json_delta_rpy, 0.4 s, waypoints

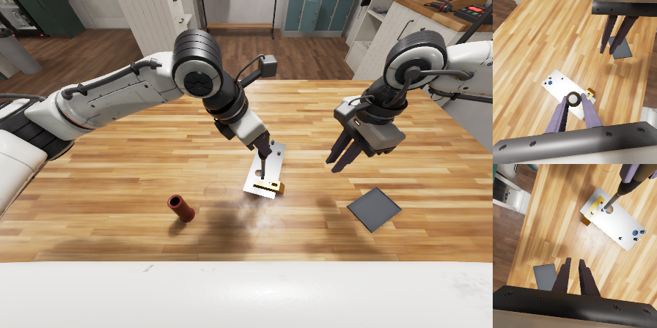R 399 -241 162, 0 0 -100, 97 23 0, 20. L 431 -43 199, 24 -41 -88, -87 -50 0, 30. Base. Head 0 55. Camera 142 0 529, 57 0 -82, 0 -100 0

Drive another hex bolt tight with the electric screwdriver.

{"right": {"position": {"x": 0.2, "y": -0.1, "z": -0.1}}, "left": {"position": {"x": 2.8, "y": -5.3, "z": -3.9}, "rotation": {"roll": 2.3, "pitch": 1.1, "yaw": 0.0}, "grip": 0.00}, "base": {"forward": -0.2, "left": 0.0, "turn_left": 0.0}}
